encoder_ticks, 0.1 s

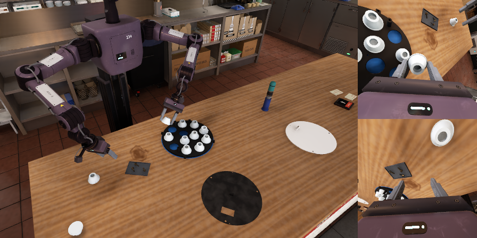R joints 87 74 -105 84 -63 24 -12, 476 -391 107, 7 41 -91, -89 -38 -24, 70. L joints 77 36 -97 95 -43 8 -73, 490 -23 117, 3 -63 -78, -66 -59 45, 54. Torso joints 727. Base. Camera 1216 -661 928, -54 55 -64, 71 70 0
3043,2886,855,3009,1331,2318,1909,70,2930,2454,947,3129,1561,2140,1212,54,727,0,0,2048

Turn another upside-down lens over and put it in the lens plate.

3051,2872,839,2979,1292,2236,1878,70,2966,2419,921,3128,1491,2087,1233,46,727,0,0,2048
